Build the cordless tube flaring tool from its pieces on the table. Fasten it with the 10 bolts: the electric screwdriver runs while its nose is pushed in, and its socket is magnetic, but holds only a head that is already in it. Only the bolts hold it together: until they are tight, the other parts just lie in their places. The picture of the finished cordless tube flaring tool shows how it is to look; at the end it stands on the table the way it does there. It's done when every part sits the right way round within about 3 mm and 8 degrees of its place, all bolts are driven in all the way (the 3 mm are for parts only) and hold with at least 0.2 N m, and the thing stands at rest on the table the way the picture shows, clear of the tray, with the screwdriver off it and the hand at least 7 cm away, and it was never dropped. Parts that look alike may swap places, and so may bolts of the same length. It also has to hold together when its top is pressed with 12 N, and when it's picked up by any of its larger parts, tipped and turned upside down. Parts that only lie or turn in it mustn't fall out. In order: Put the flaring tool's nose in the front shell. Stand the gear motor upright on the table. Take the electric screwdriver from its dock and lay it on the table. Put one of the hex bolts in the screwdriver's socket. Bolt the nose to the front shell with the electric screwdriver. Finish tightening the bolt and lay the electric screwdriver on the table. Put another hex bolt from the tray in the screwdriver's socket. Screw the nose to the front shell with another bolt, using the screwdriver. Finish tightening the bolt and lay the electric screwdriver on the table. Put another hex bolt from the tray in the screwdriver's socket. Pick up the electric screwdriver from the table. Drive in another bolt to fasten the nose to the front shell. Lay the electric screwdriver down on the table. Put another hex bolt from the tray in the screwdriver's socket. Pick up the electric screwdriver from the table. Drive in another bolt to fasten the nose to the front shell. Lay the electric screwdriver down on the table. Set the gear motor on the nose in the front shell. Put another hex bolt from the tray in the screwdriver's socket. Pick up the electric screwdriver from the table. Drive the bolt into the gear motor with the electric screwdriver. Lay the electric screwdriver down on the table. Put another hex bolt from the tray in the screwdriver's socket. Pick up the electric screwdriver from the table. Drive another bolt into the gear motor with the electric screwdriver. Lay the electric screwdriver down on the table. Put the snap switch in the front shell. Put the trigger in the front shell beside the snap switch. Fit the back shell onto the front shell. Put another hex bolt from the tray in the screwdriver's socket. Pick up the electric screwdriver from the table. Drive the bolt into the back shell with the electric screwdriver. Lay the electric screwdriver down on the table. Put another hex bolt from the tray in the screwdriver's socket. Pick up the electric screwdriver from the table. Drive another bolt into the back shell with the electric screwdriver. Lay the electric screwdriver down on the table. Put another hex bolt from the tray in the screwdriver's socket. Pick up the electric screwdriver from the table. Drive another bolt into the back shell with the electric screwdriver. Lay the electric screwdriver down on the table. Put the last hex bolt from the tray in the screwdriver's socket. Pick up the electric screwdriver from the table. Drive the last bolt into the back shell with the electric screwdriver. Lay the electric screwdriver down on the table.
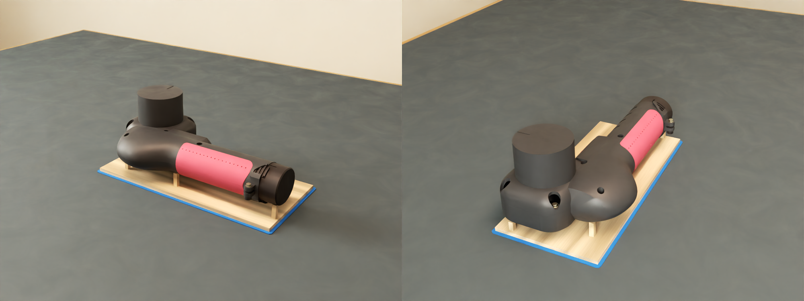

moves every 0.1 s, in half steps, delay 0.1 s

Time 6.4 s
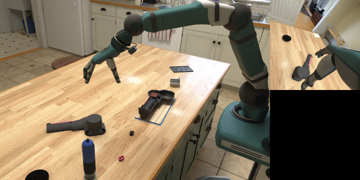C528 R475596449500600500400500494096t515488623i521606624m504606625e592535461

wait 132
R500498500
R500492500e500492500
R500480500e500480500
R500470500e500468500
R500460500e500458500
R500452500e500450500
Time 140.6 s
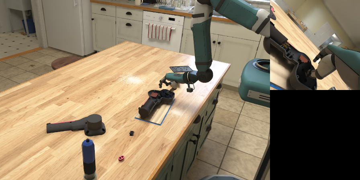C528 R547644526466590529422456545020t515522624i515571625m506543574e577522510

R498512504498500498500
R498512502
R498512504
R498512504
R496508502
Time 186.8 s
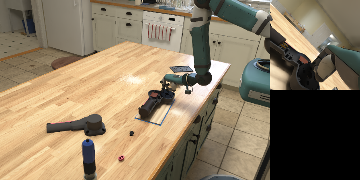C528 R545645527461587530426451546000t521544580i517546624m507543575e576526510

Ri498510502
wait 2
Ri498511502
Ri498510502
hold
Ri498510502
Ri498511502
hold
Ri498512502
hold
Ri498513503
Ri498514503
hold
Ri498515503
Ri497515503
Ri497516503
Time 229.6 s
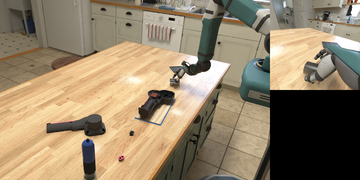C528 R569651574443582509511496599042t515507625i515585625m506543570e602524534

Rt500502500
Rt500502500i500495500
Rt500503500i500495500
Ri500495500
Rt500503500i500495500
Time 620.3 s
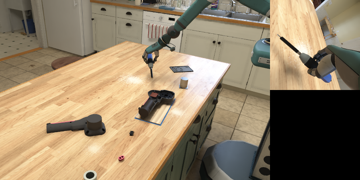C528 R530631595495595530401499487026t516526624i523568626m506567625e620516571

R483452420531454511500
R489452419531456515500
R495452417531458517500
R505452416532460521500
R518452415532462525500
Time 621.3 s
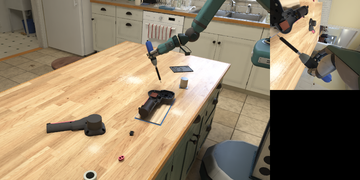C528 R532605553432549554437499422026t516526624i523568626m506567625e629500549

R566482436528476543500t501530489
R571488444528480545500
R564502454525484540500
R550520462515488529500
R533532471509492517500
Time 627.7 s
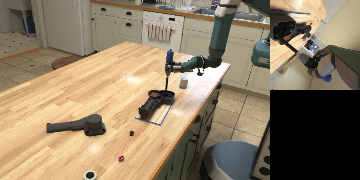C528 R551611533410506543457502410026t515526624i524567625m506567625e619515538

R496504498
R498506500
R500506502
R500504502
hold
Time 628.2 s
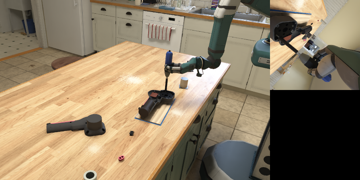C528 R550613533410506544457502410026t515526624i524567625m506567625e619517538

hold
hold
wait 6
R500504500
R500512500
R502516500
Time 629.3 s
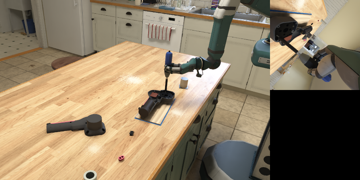C528 R550614533410506544456502410026t515526624i524567625m506567625e618518538

R502512500
R502510502
hold
R502508500
hold
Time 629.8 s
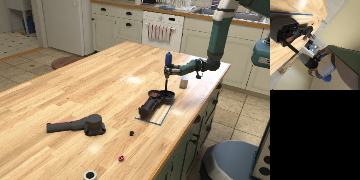C528 R550615533410505544456501410026t514526624i524567625m506567625e617520538

Rt504530489
R502508500
hold
hold
R500506500
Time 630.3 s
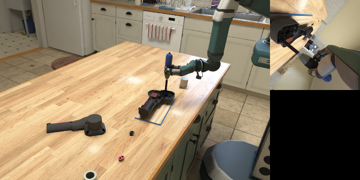C528 R550616533410505543457501410026t514526624i524567625m506567625e617520538

hold
hold
hold
R502508500
hold
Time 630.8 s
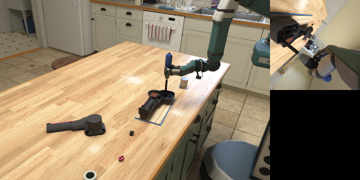C528 R550616533410505543457501410026t514526624i524567625m506567625e617520538

hold
R500508502t505530489
hold
R502508502
hold
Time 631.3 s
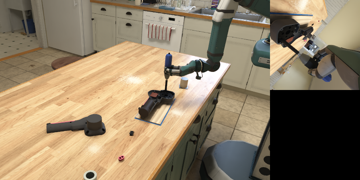C528 R550616533410505543457501410026t514526624i524567625m506567625e617521537

hold
hold
hold
R502508500
hold
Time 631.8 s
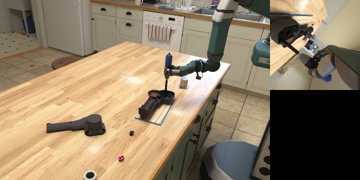C528 R550616533410505543457501410026t514526624i524567625m506567625e617521538

hold
hold
R500508502
hold
R502508500t506530489
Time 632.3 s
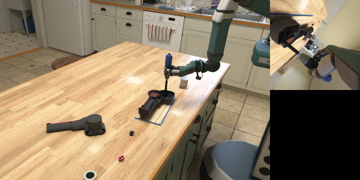C528 R550617533410505543457501410026t514526624i524567625m506567625e617521538

hold
hold
R502508500
hold
R502510500
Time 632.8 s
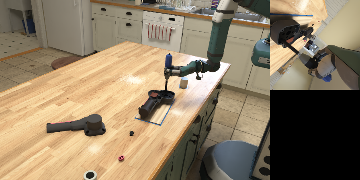C528 R550617532410505543457501410026t515526624i524567625m506567625e617521537

hold
hold
R502510502
hold
hold
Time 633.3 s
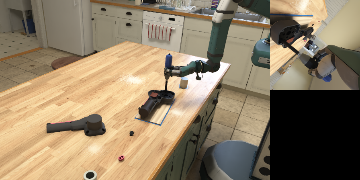C528 R550617533410505543457501410026t514526624i524567625m506567625e616522537

hold
hold
hold
hold
hold
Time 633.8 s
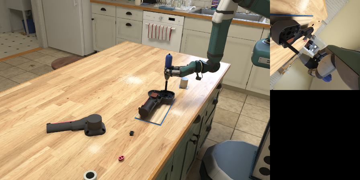C528 R550617533410505543457501410026t515526624i523567625m506567625e616522537

Rt504529489i498486496m500487495
R502504502t500510496i499492498m500494499
R500502502t500509496
R500498500t501510496i499490497m500496499
Rt501512494i499489496m500495498
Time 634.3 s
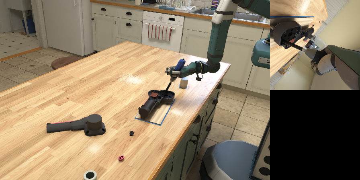C528 R550618533410506543457502410000t517548618i523556623m506551621e616523537

Rt501513494i498488496m499495498
Rt501513494i498488496m499494498
Rt501514494
Ri498487495m500495498
Rt501514493i497487495m500495498
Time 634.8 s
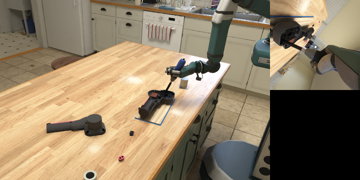C528 R550618533410506543457502410000t517549619i524555624m505548620e616522537

R500502502t501515493i497486495m500494498
R498502502
Ri497485494
Rt502517492m499494497
Rt502517491
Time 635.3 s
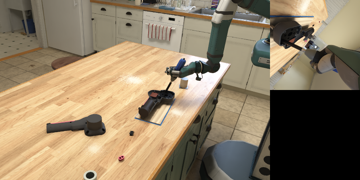C528 R550618533410506543457502410000t517549620i524554625m505547621e616522537

Rm500494497
Ri496484494
hold
Ri497483493
Rt501517491i498482492m499496498
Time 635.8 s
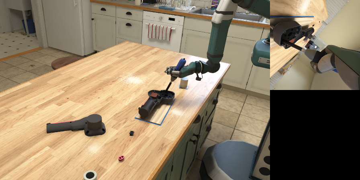C528 R550618533410506543457502410000t517550620i522555626m506544620e616522537

hold
Rt501518491m499496498
hold
hold
Rm501498499
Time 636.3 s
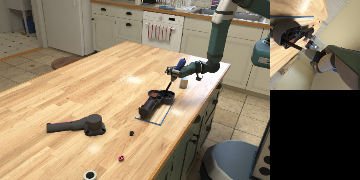C528 R550618533410506543457502410000t515551620i522554626m504542619e616522537

hold
Rt503516491
Rt502517491i497482492m500497499
hold
hold
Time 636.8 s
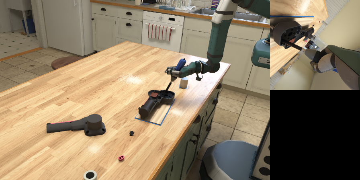C528 R550618533410506543457502410000t515550620i520555626m505540619e616522537

Ri499480492
hold
Ri498481492
Ri495484493
Ri494487494
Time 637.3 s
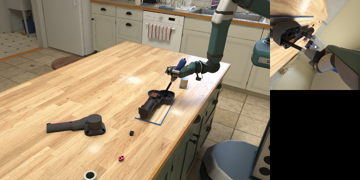C528 R550618533410506543457501410000t516553619i526549624m505541619e616522537

Ri494489495
Ri496487494
hold
hold
Rt505514493i497486493
hold
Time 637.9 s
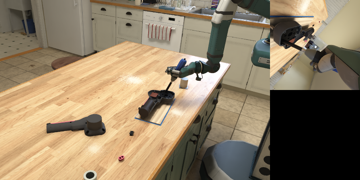C528 R550618533410506543457502410000t514553619i521551624m505539618e616522537

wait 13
Rt506513493
hold
hold
Ri499485493
Rt506512494i499486494
R496498504t503506498i500493498
R489498507500502500500t500499500i500501500m500501500
R485498511t499497500i499502500m500503500
R483498511500502498500t499496500i499503499m500504500
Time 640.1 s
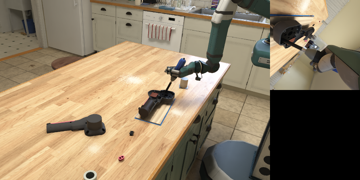C528 R549618533410505544456502410000t514553619i522553625m505539618e616522538

R483496511500502498500
R483496511500502500500
R483496511500502500500t499494503m499507504
R483496511500502500500t499491504i499502501m499509505
R485496511500502500500
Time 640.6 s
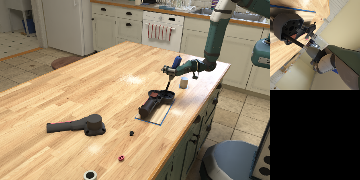C528 R544617536411506546454502411000t514554617i522555624m505541616e616522540

R487498511500502500500t500488505
R489498511500502500500t500487505
R489498509500502500500i500501500
R489498509t500490504
R487498507500502500500t500491504
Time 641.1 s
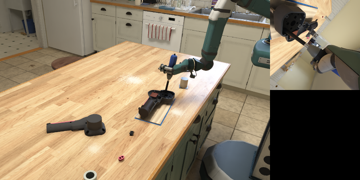C528 R541617539412506548452502412000t514553618i522555625m505541616e616522542

R489498507
R491498507
R491498505500502500500
R493500505
R495500506
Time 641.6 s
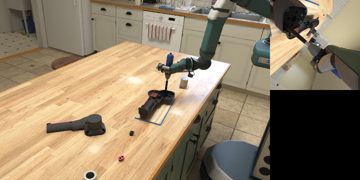C528 R538616541413506549451502413000t514554618i522555625m505542616e616522542

R495500506t500490504m499509505
Rt500489504
R498500502
Rt500488505i500502501m499510506
Rt500485506i500503501m500513507
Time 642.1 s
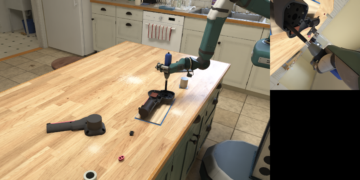C528 R538616541413506550450502413000t514554617i522555625m505542616e615522543

Rt500478506i501509500m500518507
R502502498t500477506i501508500m500518507
R504502496i501506500m501517506
R504502496t500491502m502508503
R506500497m501505502
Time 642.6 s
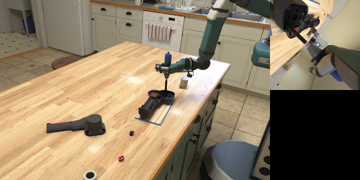C528 R538617541413506549451502413016t515531624i524564625m506561624e615522543

R509500495
R509500493500498500500
R511498491
R513496491500498500500
R515496491
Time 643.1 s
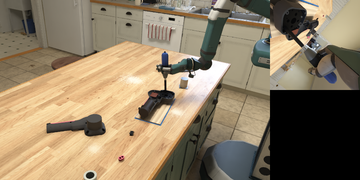C528 R540617539413506548452502412020t515529624i524564625m506564625e616522542

R515498491500498500500
R515500489
R513502491500498500500
R511500493
R509500495
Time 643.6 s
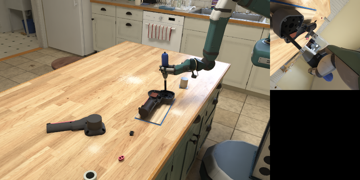C528 R544616537412506547454502411020t515529624i524564625m506564625e616521540

R508500497
R504500498500500502500
R502500498
R500500500500500500500
hold
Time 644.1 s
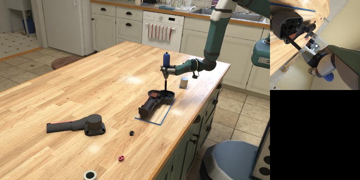C528 R545616536411506546454502411020t515529624i524564625m506564625e616521540

hold
hold
hold
hold
hold
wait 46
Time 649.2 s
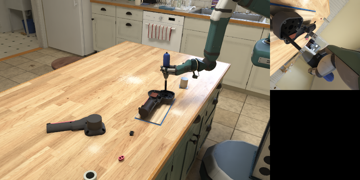C528 R545616536411506546454502411020t515529624i524564625m506564625e616521540

hold
hold
hold
hold
hold
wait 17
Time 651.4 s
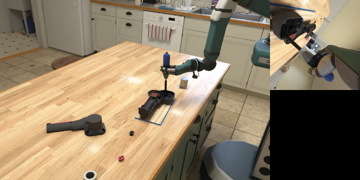C528 R545616536411506546454502411020t515529624i524564625m506564625e616521540

hold
R502500500
R504498498502500502500
R506498499504500504500
R506498499
R506500499500500502500
R506500499500500504500
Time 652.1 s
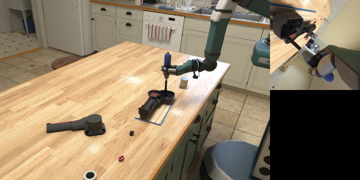C528 R546616536411504546454502411020t515529624i524564625m506564625e616521539

R506502499500500504500
R506502499500500504500
R506500499
R506500499500500502500
R504500498500500502500
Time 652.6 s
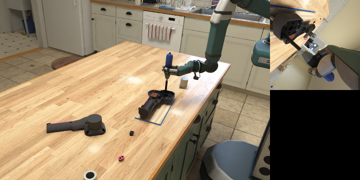C528 R548616535411501545455501411020t515529624i524564625m506564625e616523539

R504502498500500502500
R502500500500500502500
hold
hold
R498498500
R496498502
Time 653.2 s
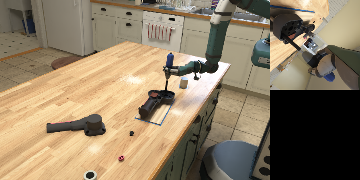C528 R548616535411500545455500411020t515529624i524564625m506564625e615524539

R494498501
R494498501
R494498499
R496498500
hold
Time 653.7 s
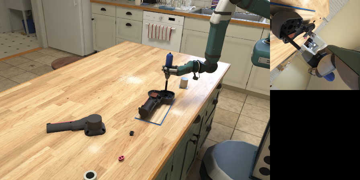C528 R547616535411500545455500411020t515529624i524564625m506564625e615523539

hold
hold
hold
hold
hold
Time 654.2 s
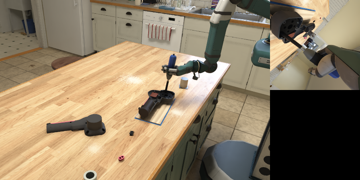C528 R547616535411500545455500411020t515529624i524564625m506564625e615523539

hold
hold
hold
hold
hold
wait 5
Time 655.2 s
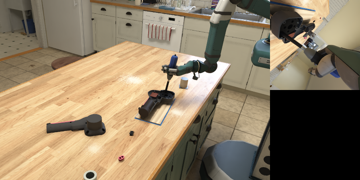C528 R547616535411500545455500411020t515529624i524564625m506564625e615523539

hold
hold
hold
hold
hold
hold
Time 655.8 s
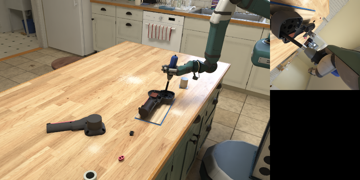C528 R547616535411500545455500411020t515529624i524564625m506564625e615523539

hold
hold
hold
hold
hold
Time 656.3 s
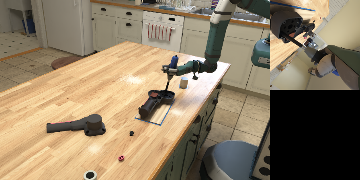C528 R547616535411500545455500411020t515529624i524564625m506564625e615523539

hold
hold
hold
hold
hold
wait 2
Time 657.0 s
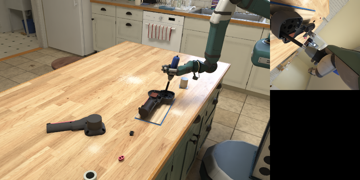C528 R547616535411500545455500411020t515529624i524564625m506564625e615523539

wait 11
Rt500499500i500501500m500501500
Rt500488500i500512500m500512500
hold
hold
hold
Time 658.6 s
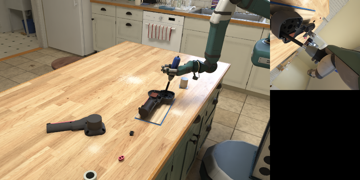C528 R547616535411500545455500411040t515519625i524575625m506574625e615523539

hold
hold
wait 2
R502500498500500502500
R506498497502498502500
R513498491504498504500
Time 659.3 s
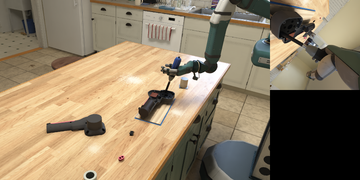C528 R547616535411499545455500411044t515517624i524576625m506576625e615524539

R519500486505496507500
R524502484507496509500
R523504486507496509500
R521504488507496507500
R519502490505498507500
